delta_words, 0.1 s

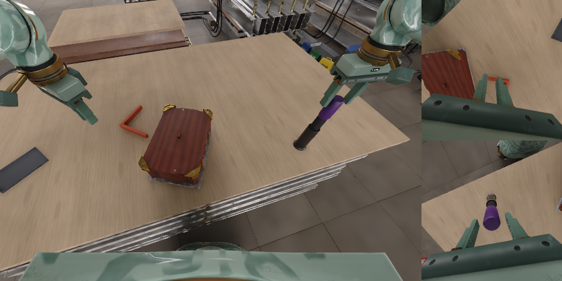R 346 312 343, 0 100 0, -99 0 -15, 58. L -319 320 289, 0 100 0, -87 0 50, 20. Base. Head 0 56. Camera 542, 0 83 56, 100 0 0

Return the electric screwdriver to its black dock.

R up 28 away 1 tipaway 0 L right 0 B500500500 E501500
